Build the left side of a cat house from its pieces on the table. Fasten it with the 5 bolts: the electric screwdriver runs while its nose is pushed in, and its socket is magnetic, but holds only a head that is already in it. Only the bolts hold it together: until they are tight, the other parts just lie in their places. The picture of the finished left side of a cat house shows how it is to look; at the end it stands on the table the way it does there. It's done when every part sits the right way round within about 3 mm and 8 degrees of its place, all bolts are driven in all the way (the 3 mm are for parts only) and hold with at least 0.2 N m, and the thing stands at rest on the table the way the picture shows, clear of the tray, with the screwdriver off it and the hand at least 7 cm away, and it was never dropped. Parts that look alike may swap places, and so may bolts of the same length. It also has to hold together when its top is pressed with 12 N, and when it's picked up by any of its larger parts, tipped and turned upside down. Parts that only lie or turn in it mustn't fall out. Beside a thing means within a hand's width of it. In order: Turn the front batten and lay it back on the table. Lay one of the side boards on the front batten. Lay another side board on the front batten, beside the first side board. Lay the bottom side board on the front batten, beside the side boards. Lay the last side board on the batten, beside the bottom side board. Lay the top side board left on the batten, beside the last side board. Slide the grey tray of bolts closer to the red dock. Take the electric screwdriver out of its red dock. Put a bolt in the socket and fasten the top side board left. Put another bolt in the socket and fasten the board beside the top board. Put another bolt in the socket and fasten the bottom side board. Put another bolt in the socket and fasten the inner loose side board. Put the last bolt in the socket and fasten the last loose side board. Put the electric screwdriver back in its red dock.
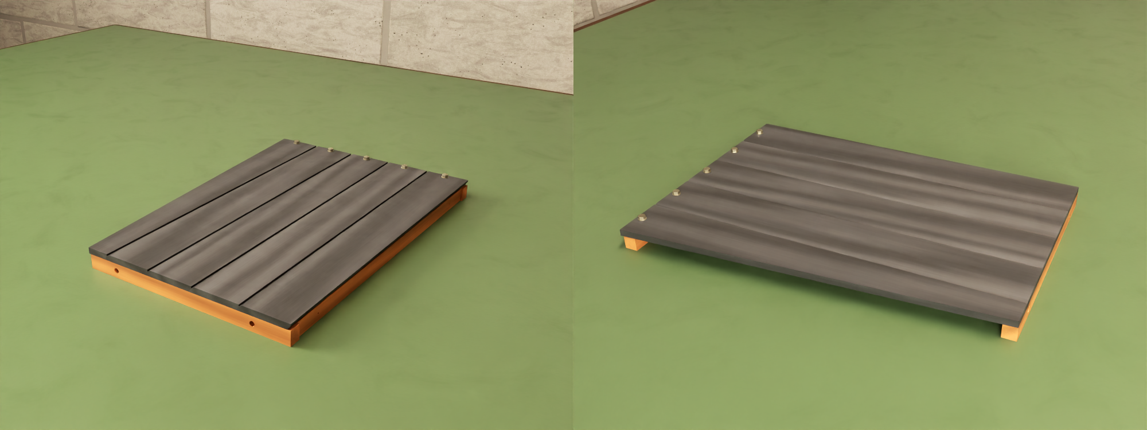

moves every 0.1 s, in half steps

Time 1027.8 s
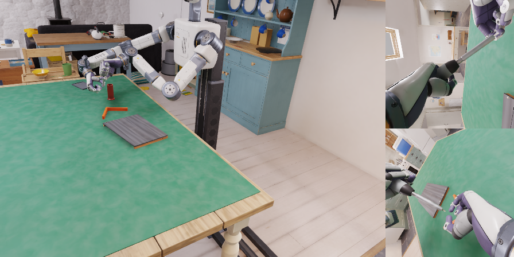C528 R372648646593530481469540414001t517535607i519559608m507543574r490540565l478539558e391605732 L384623612489562422597524505000t535436603i520462568m505463567r490466562l478467558e477635614

Rr500500502
Lm500492489
Li502491490
hold
Lr500492494
hold
hold
Li501491490
Lm500492489
hold
hold
hold
hold
hold
Lr499492493
Li500491490
hold
Lr498492494
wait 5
Li501491490r499492494
hold
hold
Lr500492493l501491490
hold
hold
hold
Ll500491489
Li502491490
hold
Lr499492494
hold
Ll499491490
hold
hold
Li501491491
hold
hold
hold
hold
Li500491490
Lr498492493l500492489
Lm501492489
hold
Li501491490
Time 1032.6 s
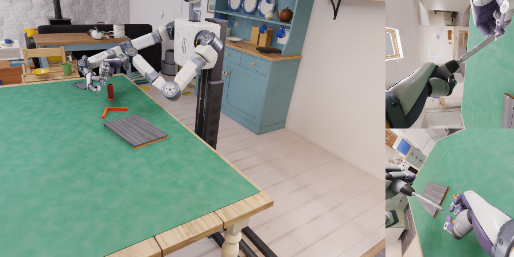C528 R372648646593530481469540414001t517535607i519559608m507543574r490540566l478539559e391605732 L384623612489562422597524505000t535436603i520462568m505463567r491466562l477467558e477635614

Lm500492489
hold
Lr499492493
hold
hold
Lr500492494
hold
hold
hold
hold
hold
Li502491490m499492489r499492493l499492489
hold
hold
Li501491490
Lm500492489
Ll500491489
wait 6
Ll500491489
hold
hold
Lr498492494
hold
hold
hold
Lm501492489
Li500491490
Lr499492493
Lm500492489
Li501491490
Lr500492494
hold
hold
hold
hold
hold
R500502500 L503500499500502500500
R499506502499500502500 L507504499496504498500
R502512501498498504500t499488500i498512500 L515508496491508496500
R509516493498496506500t498480504i497523506 L523512492484512496500
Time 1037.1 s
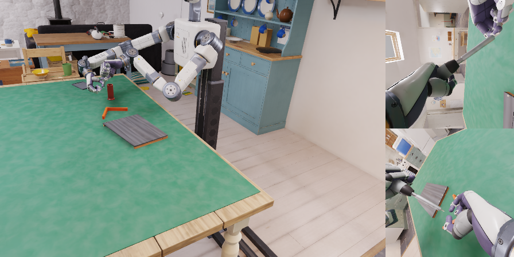C528 R372649646593531481469540414005t517533607i518561608m507543574r490540566l478539559e391606732 L385624612487559420597523502000t535436603i520462568m506463567r491466562l478467558e478636613

R521522481497494512500t499479512i497530516 L531518487481518494500m499492489r499492493
R532528470497492518500t499474516i498535514 L538524483475522492500
R544534464494488524500t499471511e502506496 L543526481472524490500
R548538459491486527500t502477504 L542526483472524490500
R550540458490486528500t500488500i501503500 L542526483473524491500m500492489
